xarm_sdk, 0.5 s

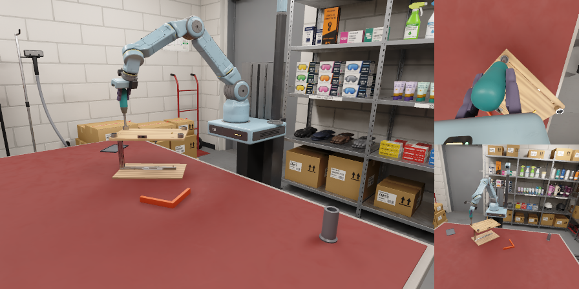R 639 -151 324, 7 -34 -94, -98 -20 0, 34. Base. Camera 1227 1086 450, -66 -70 -26, -73 68 1
arm.set_servo_cartesian([638.5, -150.7, 323.9, 179.9, -20.3, -78.1])
arm.set_gripper_position(400)
base.move(0.0, 0.0, 0.0)

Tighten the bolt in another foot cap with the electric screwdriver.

arm.set_servo_cartesian([639.0, -150.3, 328.1, 180.0, -20.3, -77.8])
arm.set_gripper_position(0)
